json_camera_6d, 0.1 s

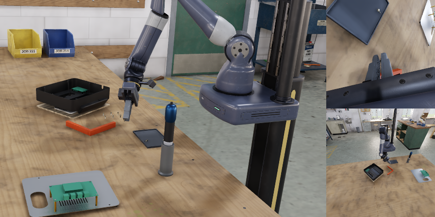R -136 32 1710, -12 89 -44, -9 -45 -89, 6. Base. Camera 664, 8 -94 -33
{"arm": {"position": [-0.136, 0.032, 1.710], "rotation": [0.988, 0.069, -0.137, -0.092, -0.450, -0.888], "gripper": 0.006}, "base": [0.000, 0.000, 0.000]}

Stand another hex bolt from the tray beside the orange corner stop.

{"arm": {"position": [-0.149, 0.029, 1.723], "rotation": [0.984, 0.144, 0.101, 0.144, -0.332, -0.932], "gripper": 0.004}, "base": [0.000, 0.000, 0.000]}
